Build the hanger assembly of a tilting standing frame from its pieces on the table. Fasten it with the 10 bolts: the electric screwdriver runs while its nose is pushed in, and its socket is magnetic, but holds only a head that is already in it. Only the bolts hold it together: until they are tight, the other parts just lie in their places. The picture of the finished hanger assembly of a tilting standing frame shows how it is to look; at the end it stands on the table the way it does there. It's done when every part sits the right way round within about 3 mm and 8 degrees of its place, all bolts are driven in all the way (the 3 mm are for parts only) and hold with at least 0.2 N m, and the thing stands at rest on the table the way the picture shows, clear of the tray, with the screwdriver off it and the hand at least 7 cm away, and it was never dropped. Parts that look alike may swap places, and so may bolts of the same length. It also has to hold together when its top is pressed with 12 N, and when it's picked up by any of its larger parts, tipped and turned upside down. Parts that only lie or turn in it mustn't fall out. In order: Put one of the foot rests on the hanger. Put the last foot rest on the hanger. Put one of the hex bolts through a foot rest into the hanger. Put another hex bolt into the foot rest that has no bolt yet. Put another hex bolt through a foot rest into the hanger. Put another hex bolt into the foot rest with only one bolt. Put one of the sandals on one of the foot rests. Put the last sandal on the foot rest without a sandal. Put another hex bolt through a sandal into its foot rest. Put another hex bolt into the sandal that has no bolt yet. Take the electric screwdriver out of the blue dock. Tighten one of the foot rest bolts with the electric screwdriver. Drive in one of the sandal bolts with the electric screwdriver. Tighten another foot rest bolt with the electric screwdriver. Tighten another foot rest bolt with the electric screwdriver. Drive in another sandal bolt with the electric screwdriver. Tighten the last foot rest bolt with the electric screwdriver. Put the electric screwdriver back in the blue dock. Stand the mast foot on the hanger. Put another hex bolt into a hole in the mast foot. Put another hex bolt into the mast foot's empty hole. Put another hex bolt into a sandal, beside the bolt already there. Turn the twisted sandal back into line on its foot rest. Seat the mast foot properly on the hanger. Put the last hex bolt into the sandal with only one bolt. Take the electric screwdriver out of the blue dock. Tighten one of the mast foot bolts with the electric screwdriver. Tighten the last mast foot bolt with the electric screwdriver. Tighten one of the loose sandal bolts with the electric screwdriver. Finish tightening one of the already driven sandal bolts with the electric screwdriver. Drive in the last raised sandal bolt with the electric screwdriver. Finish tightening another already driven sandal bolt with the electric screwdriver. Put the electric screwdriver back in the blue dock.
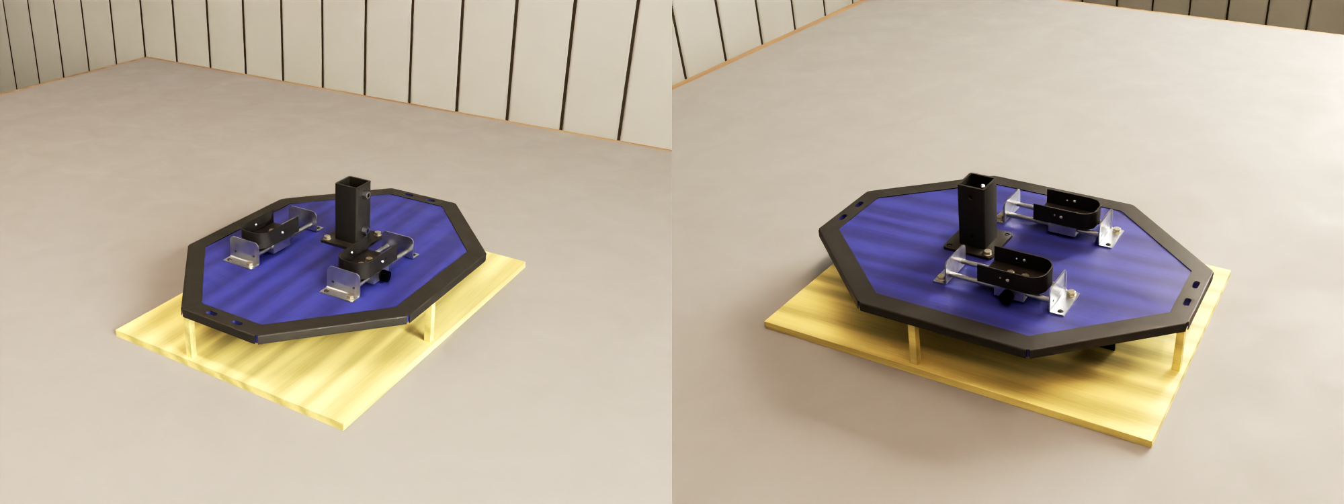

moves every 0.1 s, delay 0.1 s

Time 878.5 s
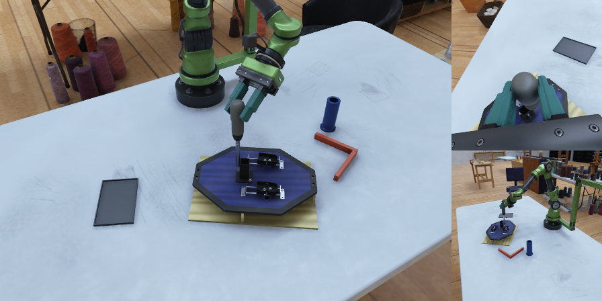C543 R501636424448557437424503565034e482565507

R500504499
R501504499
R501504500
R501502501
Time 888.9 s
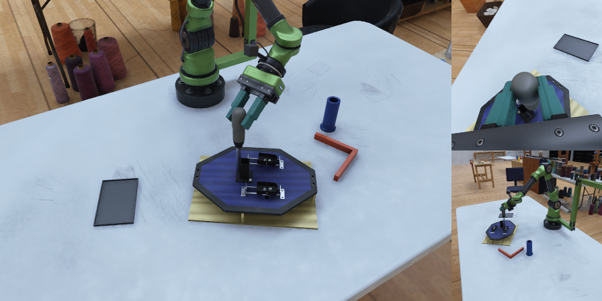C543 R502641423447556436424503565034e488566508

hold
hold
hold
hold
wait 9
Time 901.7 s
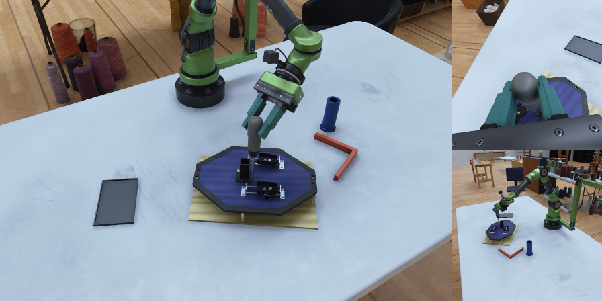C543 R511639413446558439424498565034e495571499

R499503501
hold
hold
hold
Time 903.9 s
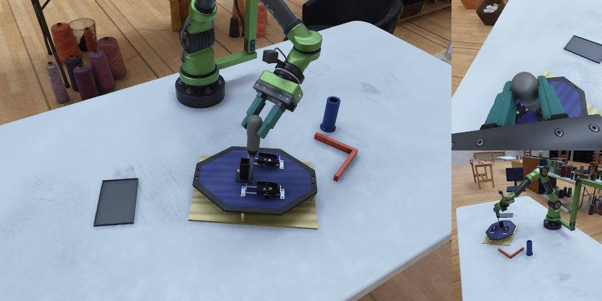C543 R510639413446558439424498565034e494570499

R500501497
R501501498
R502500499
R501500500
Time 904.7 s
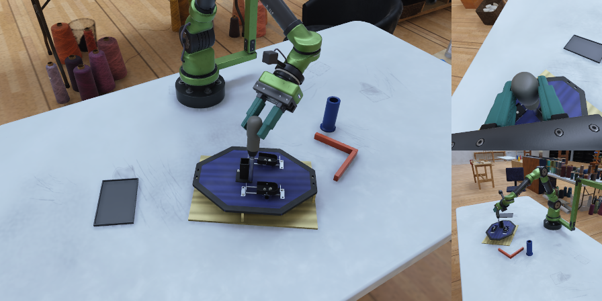C543 R510639413446558439424498565034e495571499

hold
hold
hold
hold
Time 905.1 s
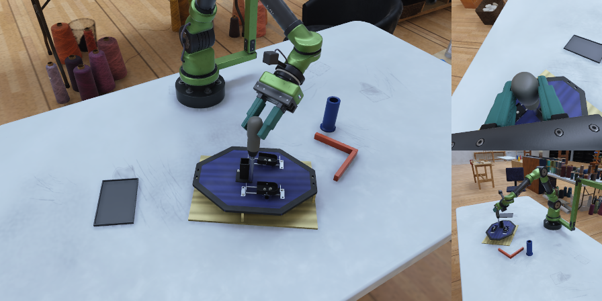C543 R511639413446558439424498565034e495571499

hold
hold
R500500500
R500503500
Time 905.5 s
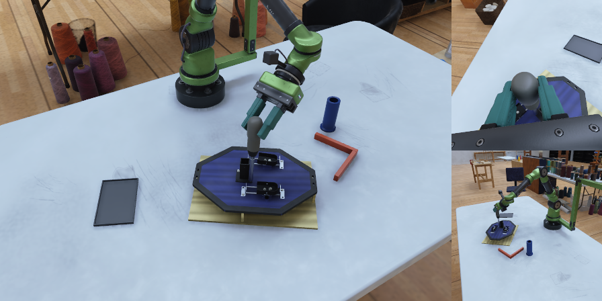C543 R511639413446558439424498565034e495571499

R500505501
R500507501
hold
R500505500
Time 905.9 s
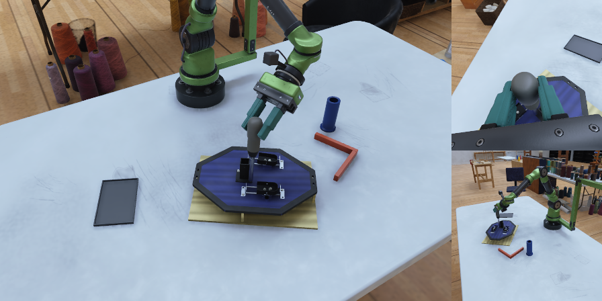C543 R511640413446558439424498565034e495571499

R500505500
hold
R500506500
hold
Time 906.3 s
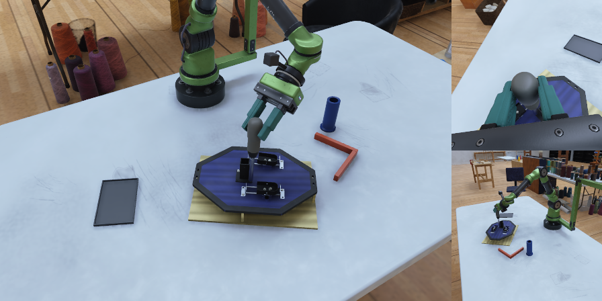C543 R511640413446558439424498565034e495571498

hold
hold
R500506501
hold
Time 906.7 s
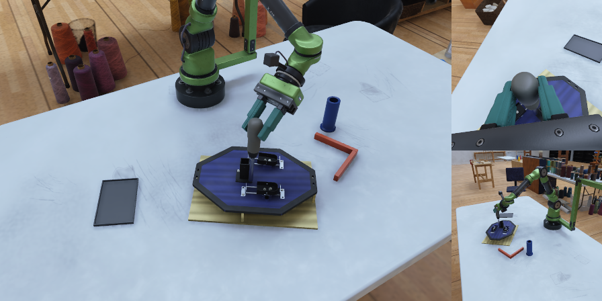C543 R511640413446558439424497565034e495571498

hold
hold
R500506500
hold
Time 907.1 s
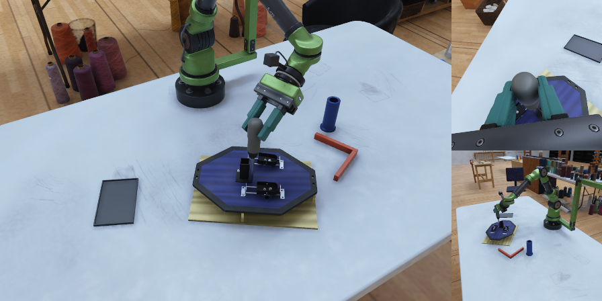C543 R511640413446557439424498565034e495571498

hold
R500506500
hold
hold
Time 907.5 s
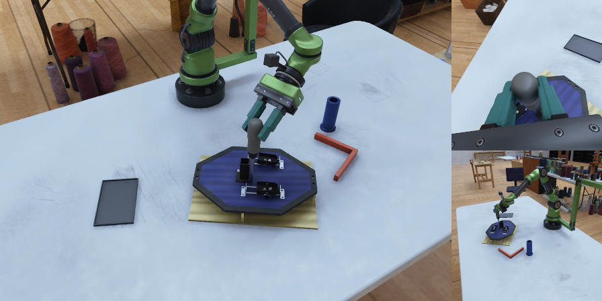C543 R511641413446557439424497565034e495571498

hold
R500506500
hold
hold
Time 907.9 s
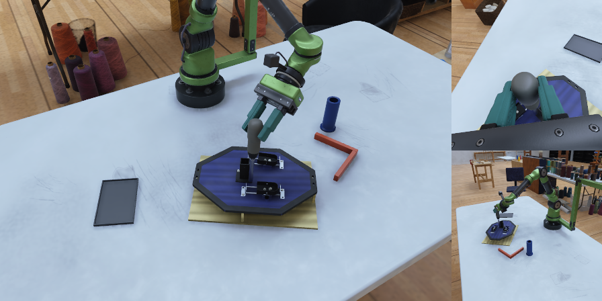C543 R511641413445558439424497565034e495571498

R500506501
hold
R500506500
hold
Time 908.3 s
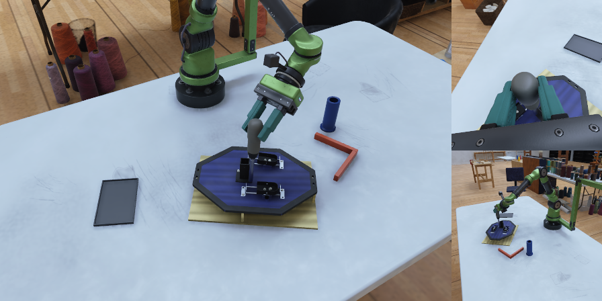C543 R511641413446557439424498565034e495571498

R500507500
hold
hold
R500506500
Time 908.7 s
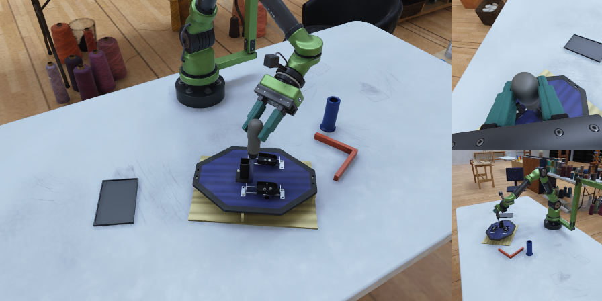C543 R511641413445557439424497565034e496571498

hold
hold
hold
hold
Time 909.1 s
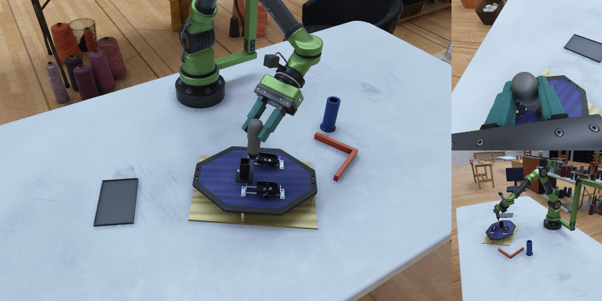C543 R511641413445557439424497565034e496571498

hold
Re515501511
hold
R500506501
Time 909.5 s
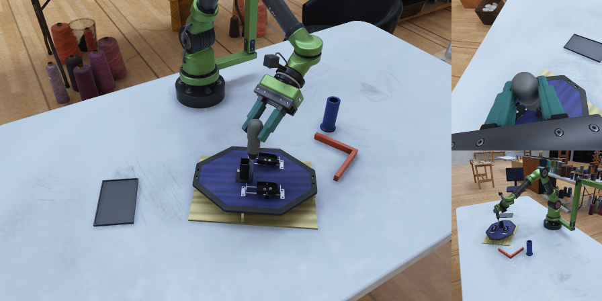C543 R511641413445558439424497565034e498571500

hold
hold
hold
hold
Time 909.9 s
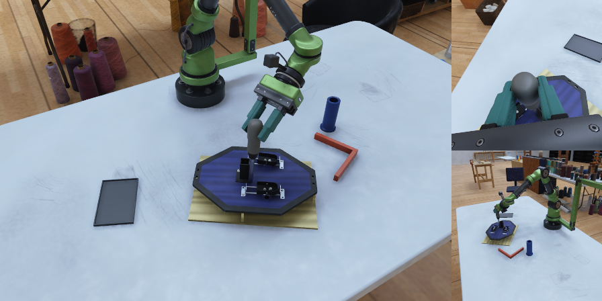C543 R511641413446557439424497565034e499571501

hold
hold
hold
hold
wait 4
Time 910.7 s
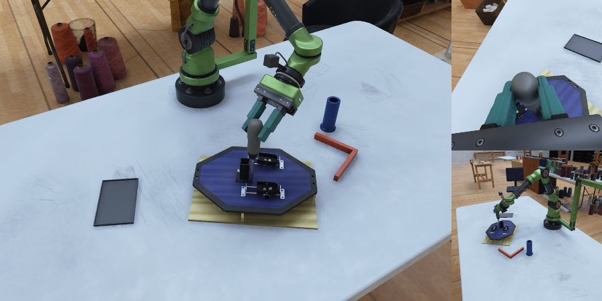C543 R511641413446557439424498565034e499571501

hold
hold
hold
hold
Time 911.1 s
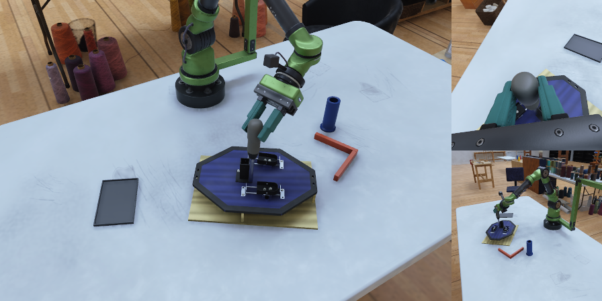C543 R511641413446557439424498565034e499571501

hold
hold
hold
hold
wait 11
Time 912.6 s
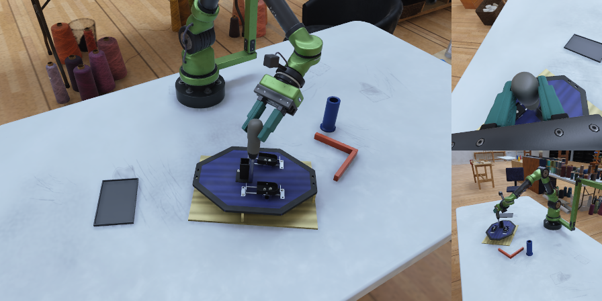C543 R511641413446557439424498565034e499571501

hold
hold
hold
hold
hold
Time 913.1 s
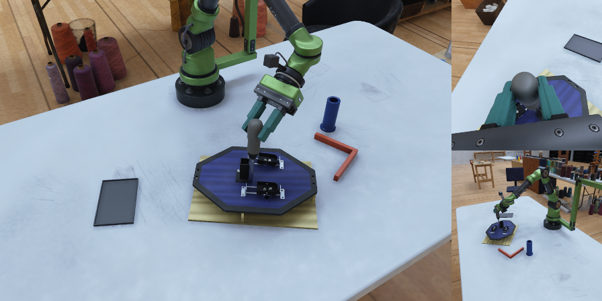C543 R511641413446557439424498565034e499571501

hold
hold
hold
hold
hold
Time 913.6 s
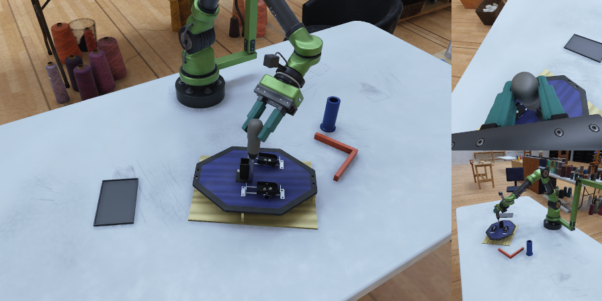C543 R511641413446557439424498565034e499571501

hold
hold
hold
hold
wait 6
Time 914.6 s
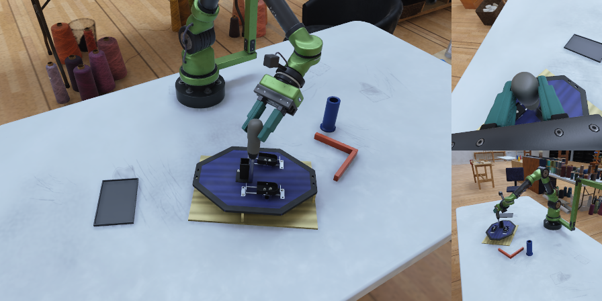C543 R511641413446557439424498565034e499571501

R500504500
R500496500
R501487499
R504481496
R509477492
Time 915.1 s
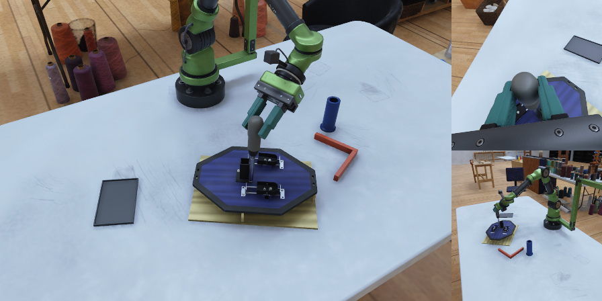C543 R512636412446558439424498565034e498571502

R517482484499500499500
R524491479498500499500
R520501482
R512508490
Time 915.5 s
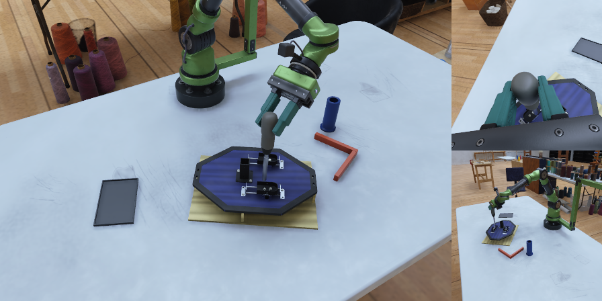C543 R519632406447558439424500565034e502573499

R504506496
hold
R500499500
hold
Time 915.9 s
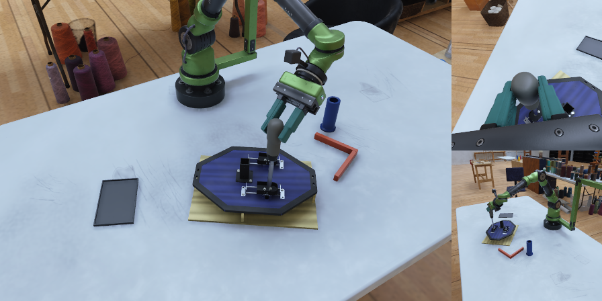C543 R521634404447558438424500565034e504576496

hold
R500500500
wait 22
R500500500
R500503500
R500505500
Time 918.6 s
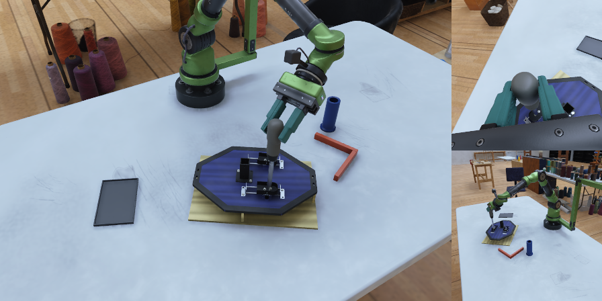C543 R521635404447558438424500565034e505576496

R499505500
R499503500
R499502501
R499502501
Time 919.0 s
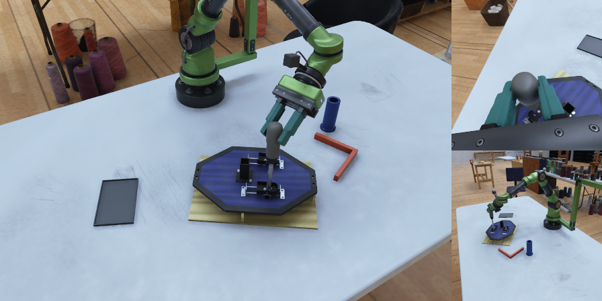C543 R521636404447558438424500565034e505576496

R500502499500500500500
R501502498
R502502498
R503502499
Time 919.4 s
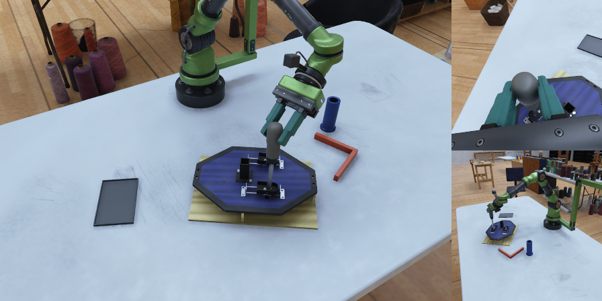C543 R521636404447558438424500565034e505576496

R503502501
R503502503
R501502504
R499502504
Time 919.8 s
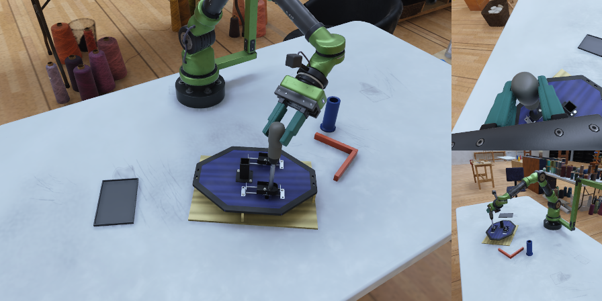C543 R522636404446557438424500565034e505577496

R497502502
R497502501
R497502500
R498502499
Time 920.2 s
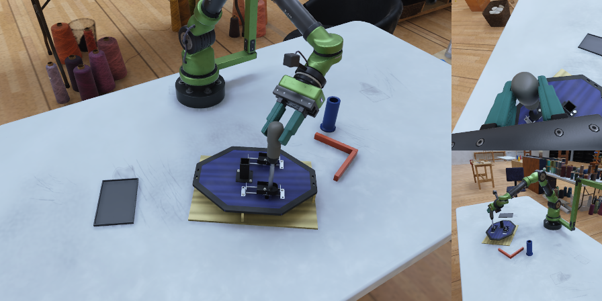C543 R521636405447557437424502565034e505576497

R500502499
R501502500
hold
hold
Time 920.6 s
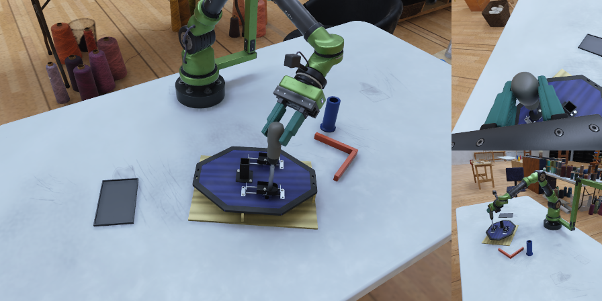C543 R521636404447557437424501565034e505576496

hold
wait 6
R499501501
R499500501
R498499500
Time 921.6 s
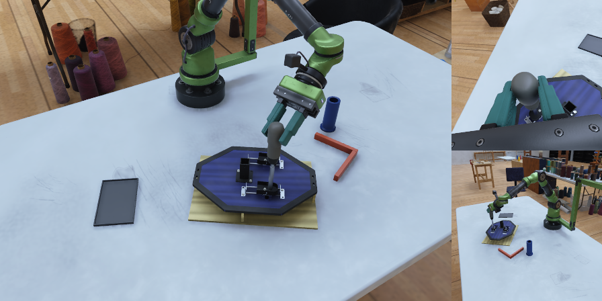C543 R521636404447557437424501565034e505576496

hold
R500500499
R502500499
R501500499
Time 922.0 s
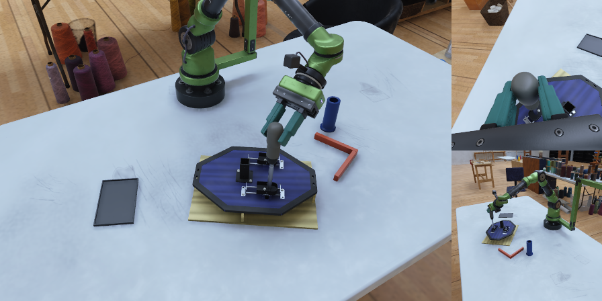C543 R521637404447558438424500565034e505576496

R499499499
R498499500
R498499501
R498500503
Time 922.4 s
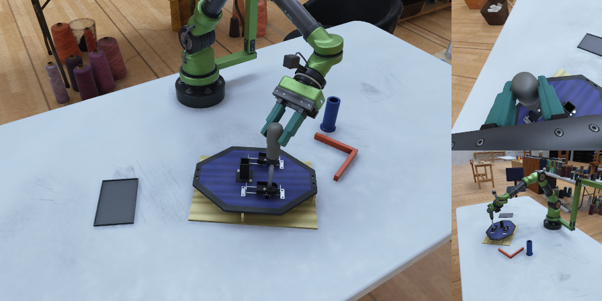C543 R521637404447558438424501565034e505576496

R500500504
R501500503
R502500502
R503500501
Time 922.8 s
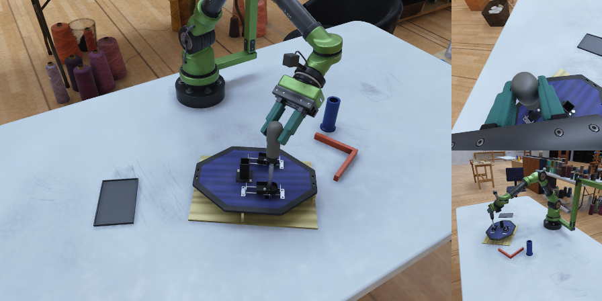C543 R521636405447557437424501565034e505576497

R503501499
R502501498
R500501497
R499501498
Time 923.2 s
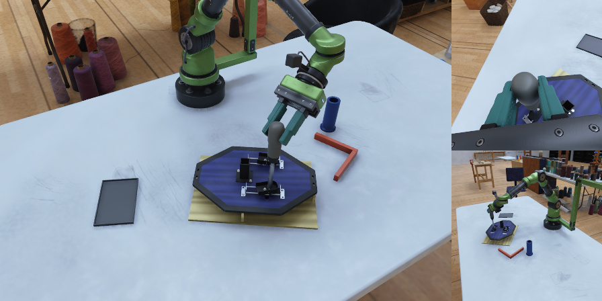C543 R522636405446558438424499565034e505576496

R498501500
R498501501
R499501500
hold
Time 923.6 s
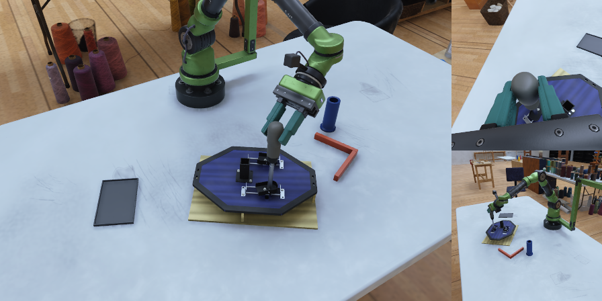C543 R521636405447558438424500565034e505576496

R500502499
hold
hold
hold
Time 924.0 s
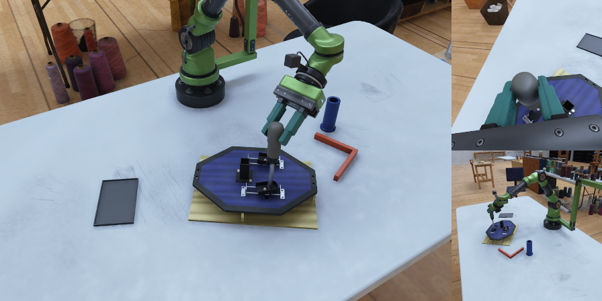C543 R521637405447558438424500565034e505576496

hold
hold
hold
R499501498
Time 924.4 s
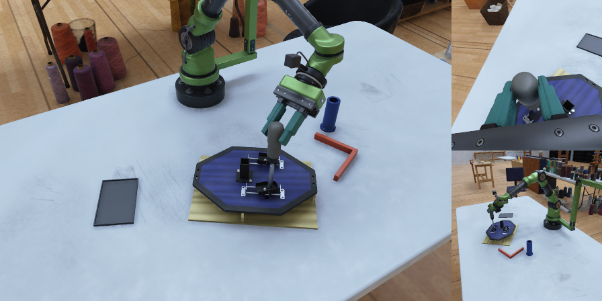C543 R521637405447558438424500565034e505576496

R499499497
hold
R499499499
R499499500
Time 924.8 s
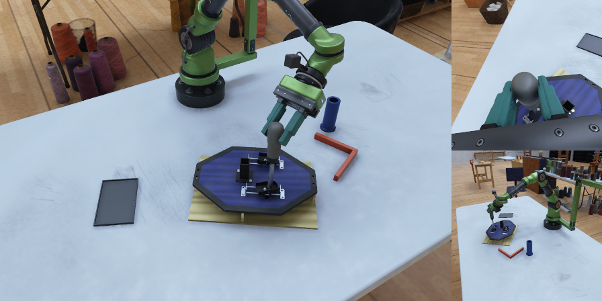C543 R521636404447559439424499565034e505576496

R499499501
R499500500
R498499500
R497499499
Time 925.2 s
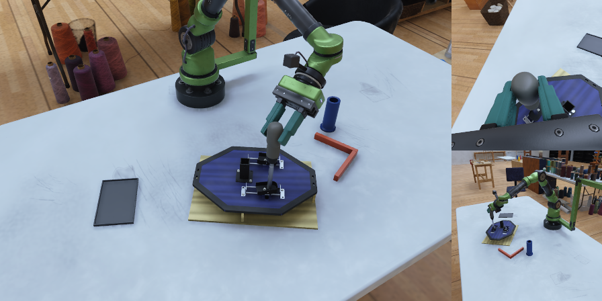C543 R521637405447558438424500565034e505576496

R497499497
R499500497
R501500497
R503500499
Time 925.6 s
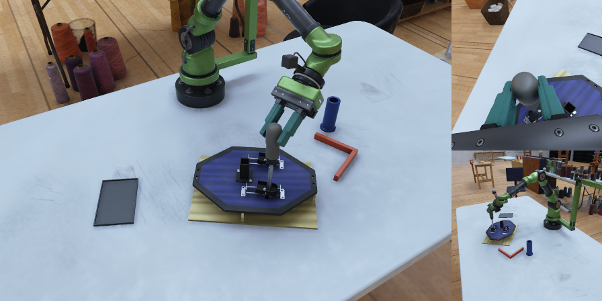C543 R520637404448558438424501565034e504576496

R503500500
R503500501
R502500502
R501500503
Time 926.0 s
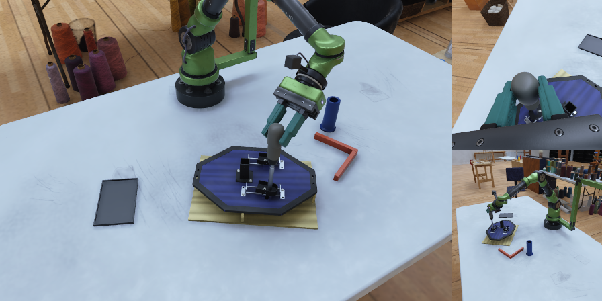C543 R521636404447557438424500565034e505577496

R499500504
R498500501
R499500498
hold
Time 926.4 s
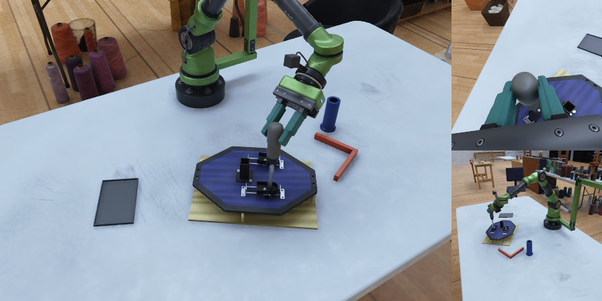C543 R521637404447558438424500565034e505576496

hold
R500500500
R500500501
R500501501
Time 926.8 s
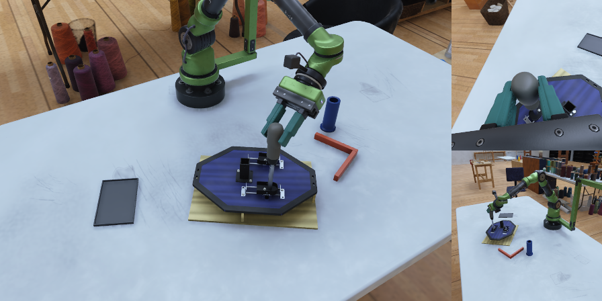C543 R521637404447558438424500565034e505576496

hold
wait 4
R500503500
R500504500
R501505501
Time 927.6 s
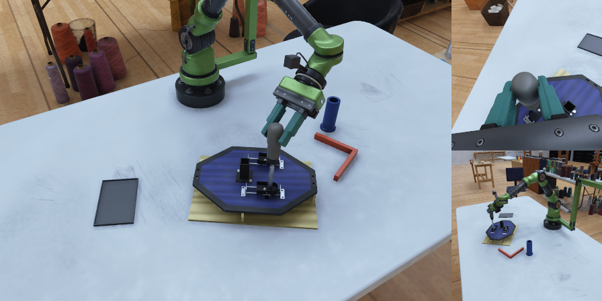C543 R521637404447558438424500565034e505576496

R501505501
R500505501
R500505501
R500505501
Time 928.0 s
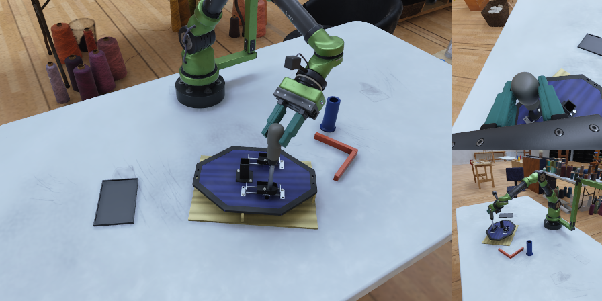C543 R521637404447557437424500565034e505577496

hold
R500506500
hold
hold
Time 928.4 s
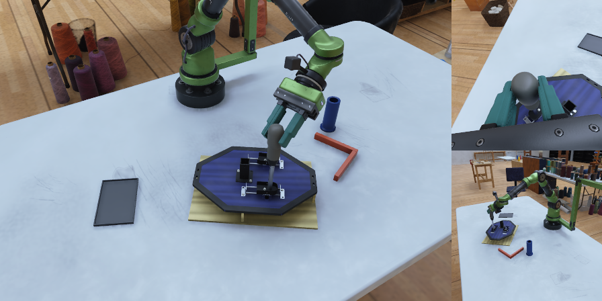C543 R521638404447557438424500565034e506577496

hold
hold
R500506501
hold
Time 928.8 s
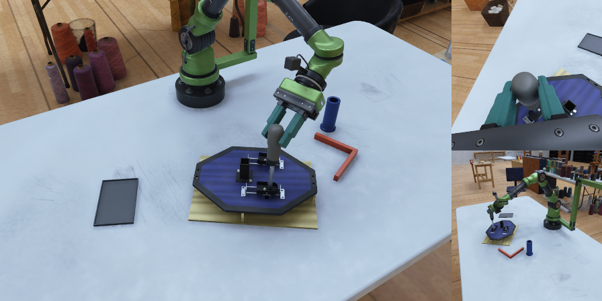C543 R521638404447557438424500565034e506577496

hold
hold
hold
hold
